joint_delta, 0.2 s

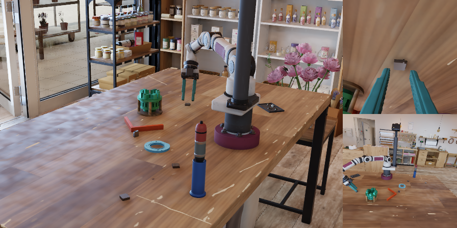R joints 44 77 37 -27 115 164, 362 -281 33, -19 47 -86, -93 -37 0, 34. Camera -580 1514 665, 47 -82 -33, -86 -51 3

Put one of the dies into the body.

R499507512515467509501
